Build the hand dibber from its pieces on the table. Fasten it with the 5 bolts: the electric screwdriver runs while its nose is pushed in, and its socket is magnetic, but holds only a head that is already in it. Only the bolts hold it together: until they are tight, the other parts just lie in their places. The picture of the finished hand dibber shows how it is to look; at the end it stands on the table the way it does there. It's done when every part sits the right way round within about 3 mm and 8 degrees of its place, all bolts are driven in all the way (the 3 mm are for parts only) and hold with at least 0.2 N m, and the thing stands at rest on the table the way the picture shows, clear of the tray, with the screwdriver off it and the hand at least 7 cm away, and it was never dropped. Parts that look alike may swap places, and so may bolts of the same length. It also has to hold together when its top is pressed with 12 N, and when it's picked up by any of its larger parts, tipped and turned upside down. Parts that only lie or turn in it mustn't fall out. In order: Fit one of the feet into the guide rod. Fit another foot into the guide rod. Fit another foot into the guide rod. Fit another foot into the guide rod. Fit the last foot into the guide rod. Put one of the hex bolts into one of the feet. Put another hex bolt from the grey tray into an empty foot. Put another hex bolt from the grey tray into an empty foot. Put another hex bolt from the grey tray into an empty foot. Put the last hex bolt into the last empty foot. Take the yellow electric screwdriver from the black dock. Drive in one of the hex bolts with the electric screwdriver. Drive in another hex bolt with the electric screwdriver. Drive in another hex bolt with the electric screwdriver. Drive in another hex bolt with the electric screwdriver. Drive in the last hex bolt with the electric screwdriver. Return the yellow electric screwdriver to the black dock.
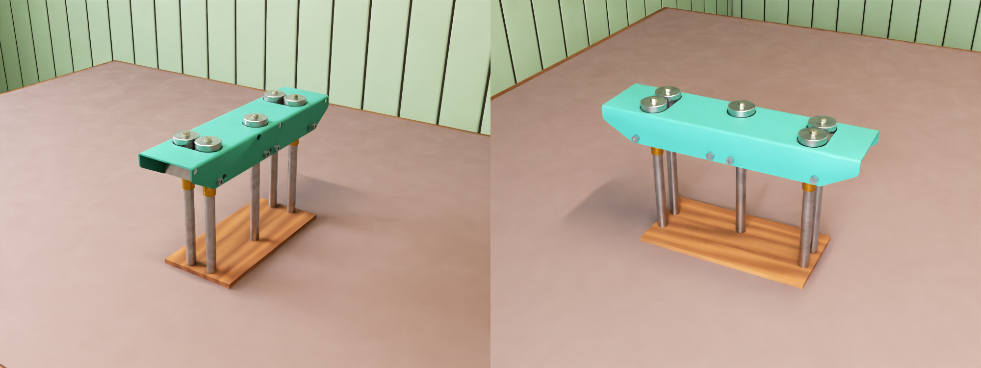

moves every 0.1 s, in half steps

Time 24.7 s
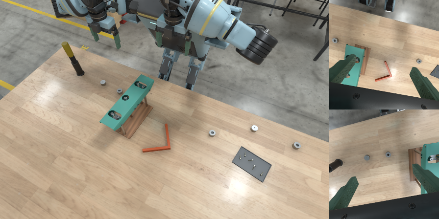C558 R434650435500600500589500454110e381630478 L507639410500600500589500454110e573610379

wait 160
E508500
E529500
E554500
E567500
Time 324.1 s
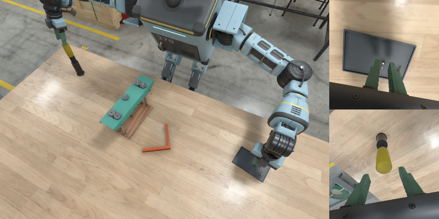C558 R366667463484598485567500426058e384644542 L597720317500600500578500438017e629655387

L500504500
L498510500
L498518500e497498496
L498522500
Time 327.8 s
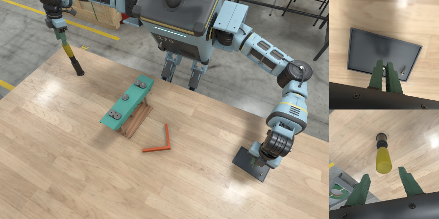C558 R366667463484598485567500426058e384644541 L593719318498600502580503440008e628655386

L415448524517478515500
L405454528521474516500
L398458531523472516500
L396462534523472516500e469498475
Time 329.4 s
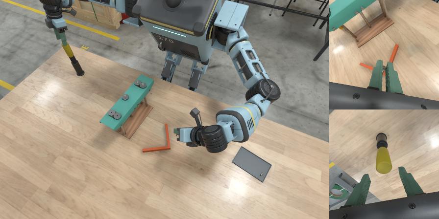C558 R366667463484598485567500426058e384644542 L507687344448569551585542531008e592660367

L398468531534482506500
L400466531534482506500
L402468530536484506500
L404466528535486504500
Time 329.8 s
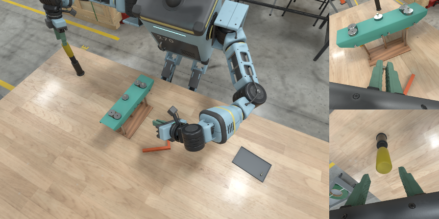C558 R366667463484598485567500426058e385643542 L485680351438552559578535552008e579662365

L402466529535486504500e432506496
L399466527537486503500
L399468527537488503500
L397472527537490503500
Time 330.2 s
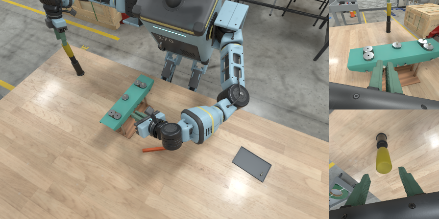C558 R366667463484598485567500426058e385643542 L464673357432534565572520566008e563664366

L400476529537492501500
L405486528533494500500
L413500526525494502500e425504522
L439516520516496501500
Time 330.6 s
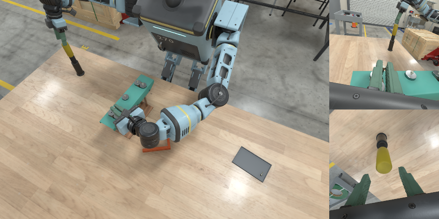C558 R366667463484598485567500426058e385643542 L443670363429517568569503572008e545666370

L471524507
L496522501
L502512500
hold
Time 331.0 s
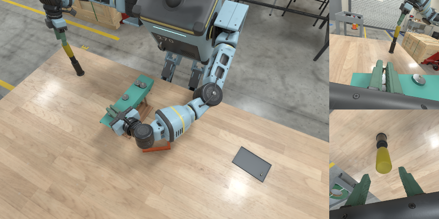C558 R366667463484598485567500426058e385643542 L440674364428515568569501573008e542668372

hold
hold
hold
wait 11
L500506500
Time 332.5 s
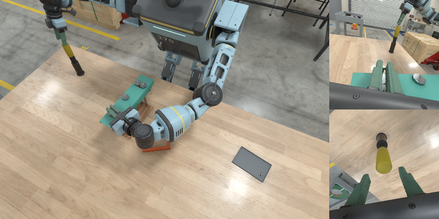C558 R366667463484598485567500426058e385643542 L440674364428515568569501573008e541668372

L502512500
L500510500
L500506498
hold
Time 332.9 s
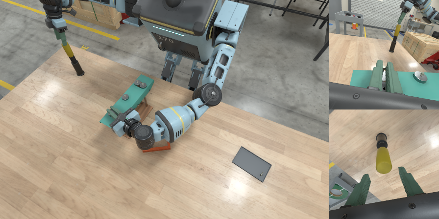C558 R366667463484598485567500426058e385643542 L440676364428515568569501573008e541668372

L502502500
hold
L500502502
L498502500
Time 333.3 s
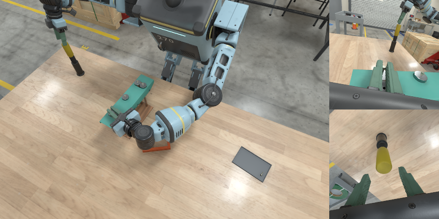C558 R366667463484598485567500426058e385643542 L440676364428515568569501573008e542669372

hold
L498500498
L500500498
L502500500
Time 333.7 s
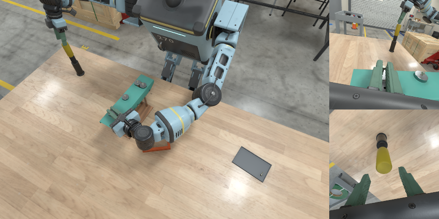C558 R366667463484598485567500426058e385643542 L440676363428515568569501573008e541668372

hold
L500502502
L499502504
L498502502
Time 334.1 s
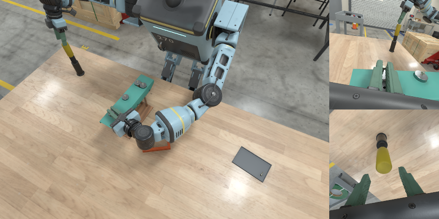C558 R366667463484598485567500426058e385643542 L440677364428515568569502573008e541669372

L498502500
L498504500
L498504500
L500506500
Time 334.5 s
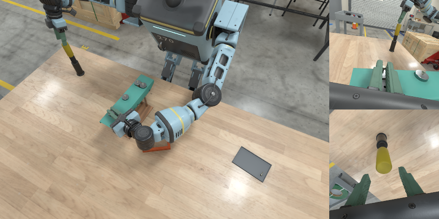C558 R366667463484598485567500426058e385643542 L440677364428515568569501573008e541669373

L500506500
hold
L498502500
hold
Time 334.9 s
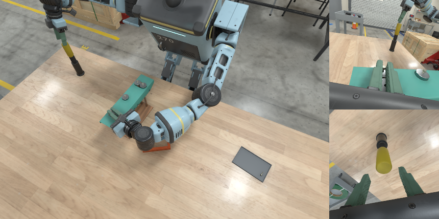C558 R366667463484598485567500426058e385643542 L440678364428515568569501573008e541669373

hold
hold
hold
hold
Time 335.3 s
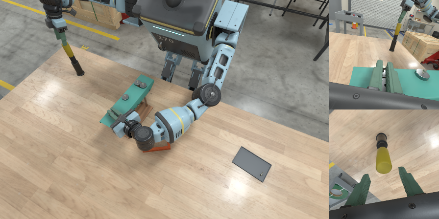C558 R366667463484598485567500426058e385643542 L440678364428515568569501573008e541669373

hold
hold
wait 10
L500500500500500500514
L500500500500500500509
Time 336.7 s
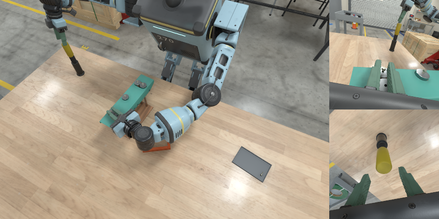C558 R366667463484598485567500426058e385643542 L440678364428515568569501573019e541669373

hold
L500500500
L504496497
L512490490
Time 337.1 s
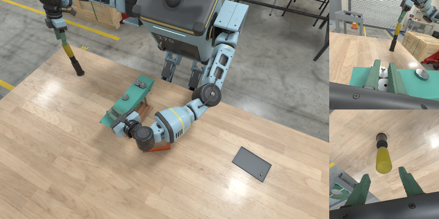C558 R366667463484598485567500426058e385643542 L440678363428515568569501573017e541669373

L530484478496500501500
L557486467488502500500
L578494461478504500500e564484474
L590504461467506500500
